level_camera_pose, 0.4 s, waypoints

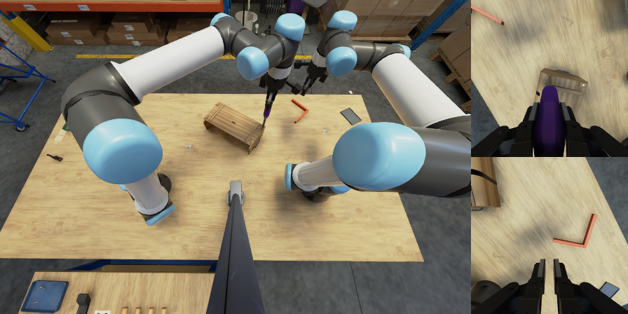R 335 578 582, -1 100 0, 57 1 82, 11. L 146 533 468, 1 100 -1, -33 0 -94, 28. Camera 839, 0 93 38, 100 0 0
R584645396499600500557501582011 L536633367501600499467500406028

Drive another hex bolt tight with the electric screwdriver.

R584645396498600501557500582011 L536635367501600500467500406000
